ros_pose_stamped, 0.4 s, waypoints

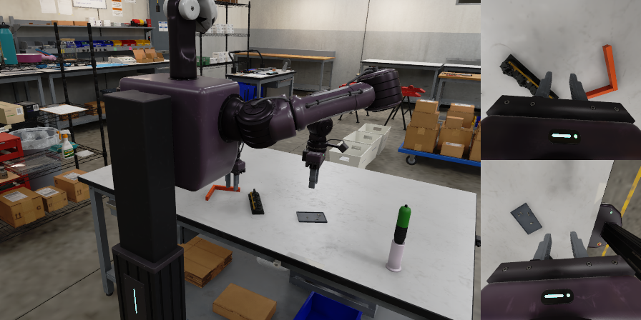R 429 -253 222, 0 1 -100, -98 -17 0, 36. L 484 127 84, 0 -1 -100, 14 99 -1, 33. Base. Camera -655 -640 719, 79 50 -35, 54 -84 2
right_pose: {position: {x: 0.4289, y: -0.2529, z: 0.2218}, orientation: {x: -0.766, y: 0.643, z: 0.003, w: 0.001}}
right_gripper: {position: 0.0359}
left_pose: {position: {x: 0.4841, y: 0.1269, z: 0.0843}, orientation: {x: 0.070, y: 0.998, z: -0.005, w: 0.002}}
left_gripper: {position: 0.0331}
base: {forward: 0.0000, left: 0.0000, turn_left: 0.000}

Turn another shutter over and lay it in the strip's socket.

right_pose: {position: {x: 0.4293, y: -0.2519, z: 0.2220}, orientation: {x: -0.766, y: 0.643, z: 0.003, w: 0.001}}
left_pose: {position: {x: 0.4844, y: 0.1276, z: 0.0843}, orientation: {x: 0.070, y: 0.998, z: -0.005, w: 0.002}}
base: {forward: 0.0008, left: 0.1137, turn_left: -0.002}
